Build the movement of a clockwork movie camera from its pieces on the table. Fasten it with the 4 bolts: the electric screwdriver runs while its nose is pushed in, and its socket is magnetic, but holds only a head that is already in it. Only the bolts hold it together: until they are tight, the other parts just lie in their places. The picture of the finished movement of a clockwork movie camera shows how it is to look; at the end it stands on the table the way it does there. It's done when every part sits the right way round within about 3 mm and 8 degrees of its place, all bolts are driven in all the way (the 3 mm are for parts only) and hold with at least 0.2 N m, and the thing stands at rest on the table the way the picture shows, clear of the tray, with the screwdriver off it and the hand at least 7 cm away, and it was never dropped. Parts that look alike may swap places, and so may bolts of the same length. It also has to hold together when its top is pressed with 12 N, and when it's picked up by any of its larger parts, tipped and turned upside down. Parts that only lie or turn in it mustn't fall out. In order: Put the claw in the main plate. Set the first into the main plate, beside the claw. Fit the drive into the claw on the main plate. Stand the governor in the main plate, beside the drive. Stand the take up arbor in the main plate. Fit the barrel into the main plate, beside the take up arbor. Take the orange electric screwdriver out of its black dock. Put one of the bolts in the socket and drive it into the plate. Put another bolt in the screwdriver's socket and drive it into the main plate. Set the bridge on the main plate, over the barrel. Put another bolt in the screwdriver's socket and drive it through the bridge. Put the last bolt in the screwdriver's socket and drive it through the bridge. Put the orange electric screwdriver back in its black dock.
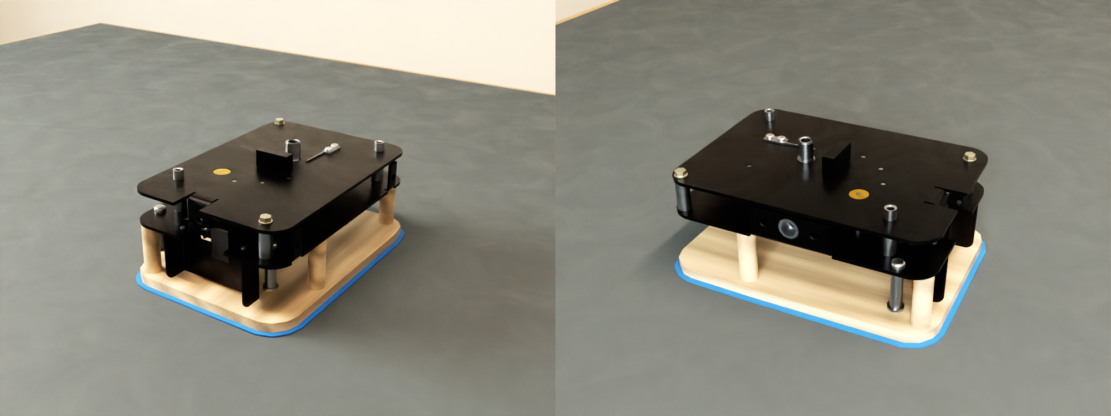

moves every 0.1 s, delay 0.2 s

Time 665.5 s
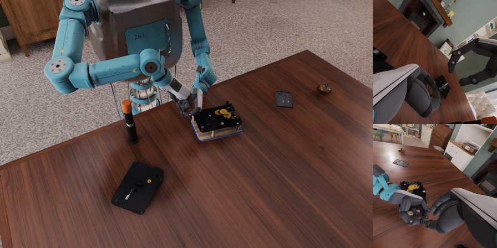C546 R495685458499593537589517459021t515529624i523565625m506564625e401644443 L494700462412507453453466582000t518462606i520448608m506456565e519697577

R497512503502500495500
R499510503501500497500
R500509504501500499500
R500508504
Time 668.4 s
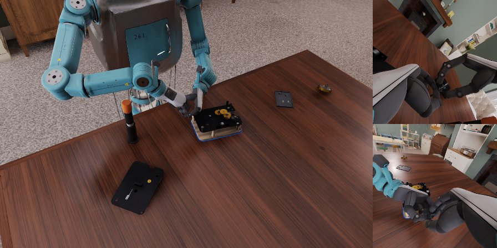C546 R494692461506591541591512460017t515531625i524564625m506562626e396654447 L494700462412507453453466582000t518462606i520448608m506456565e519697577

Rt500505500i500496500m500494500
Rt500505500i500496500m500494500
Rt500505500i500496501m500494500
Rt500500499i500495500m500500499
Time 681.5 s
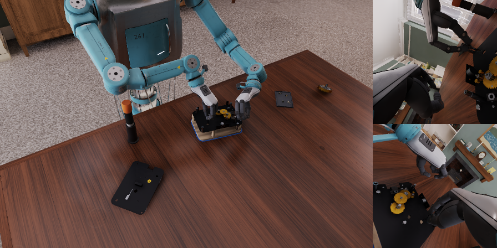C546 R524710467502600495563495422001t516539625i524557626m506553626e439661462 L558705453501574433558554561005t518467607i518439608m507456574e549681565

R500512500
R500511500
R500509500
R500506500
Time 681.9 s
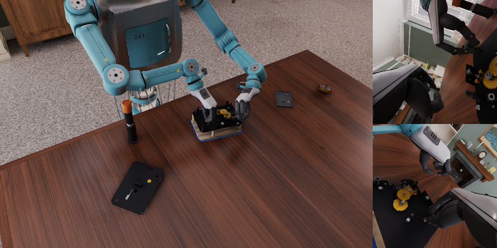C546 R524714467502600495563495422001t516539625i524557626m506553626e438663463 L558705453501574433558554561005t518467607i518439608m507456574e549681565

hold
hold
hold
hold
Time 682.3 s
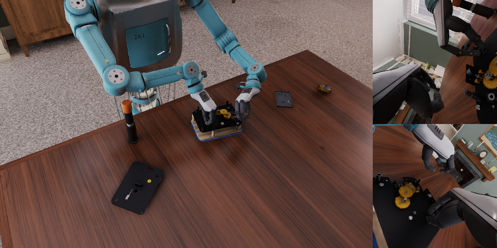C546 R524717467502600495563495422001t516539625i524557626m506553626e438664464 L558705453501574433558554561005t518467607i518439608m507456574e549681565

Re494522515
hold
hold
hold
hold
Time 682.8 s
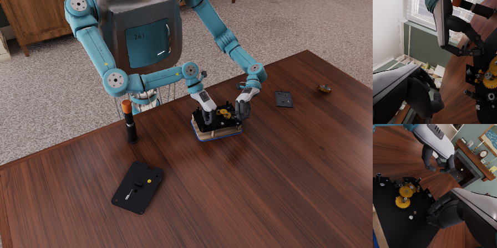C546 R524716467502600495563495422001t516539625i524557626m506553626e437669467 L558705453501574433558554561005t518467607i518439608m507456574e549681565

hold
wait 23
R500500500501500500500
R500500500502500500500
R500501499502500501500
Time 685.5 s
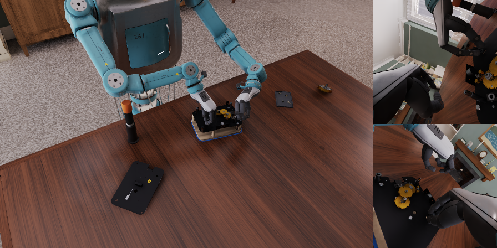C546 R524716467502600496563496422001t516539625i524557626m506553626e437669467 L558705453501574433558554561005t518467607i518439608m507456574e549681565

hold
hold
R500501500
hold
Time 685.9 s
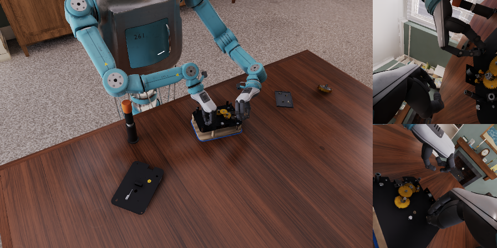C546 R524717467501600498563498422001t516539625i524557626m506553626e437669467 L558705453501574433558554561005t518467607i518439608m507456574e549681565

hold
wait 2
R500501500
hold
R500501501
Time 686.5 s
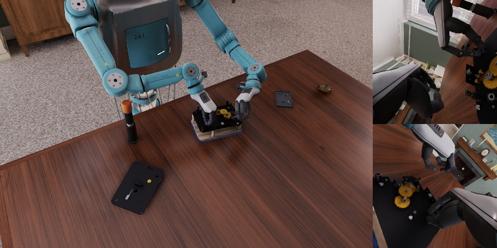C546 R524717467501600498563497422001t516539625i524557626m506553626e437669467 L558705453501574433558554561005t518467607i518439608m507456574e549681565

R500501501
R500501500
hold
hold
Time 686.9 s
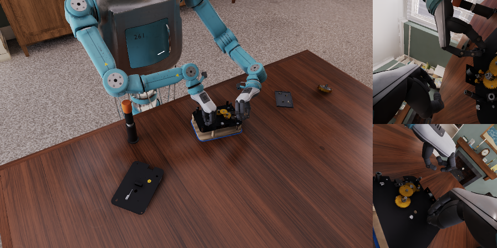C546 R524718467501600498563497422001t516539625i524557626m506553626e437669467 L558705453501574433558554561005t518467607i518439608m507456574e549681565

hold
hold
Re495530531
hold
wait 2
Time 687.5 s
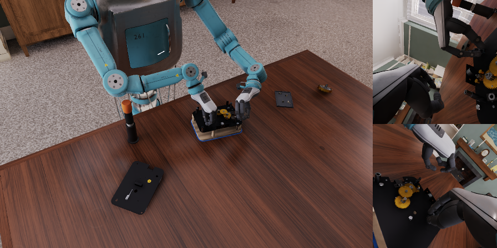C546 R524718467501600499563498422001t516539625i524557626m506553626e435677475 L558705453501574433558554561005t518467607i518439608m507456574e549681565

L500501499
hold
hold
hold
